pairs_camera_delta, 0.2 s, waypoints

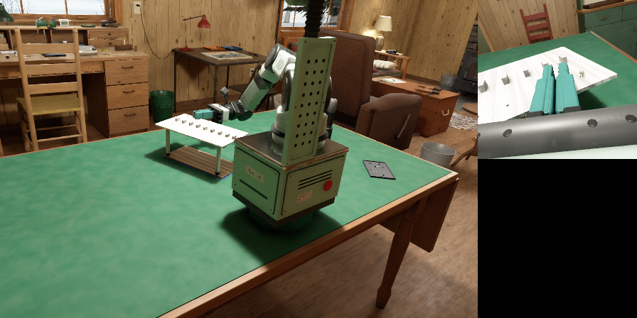R -165 -174 1474, -81 16 -56, -58 -38 72, 6. Camera 1392, 8 -90 -42

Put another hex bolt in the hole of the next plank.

position x=+0 y=+3 z=+1 rotation rx=+0.3 ry=+0.3 rz=-0.4 grip=+15
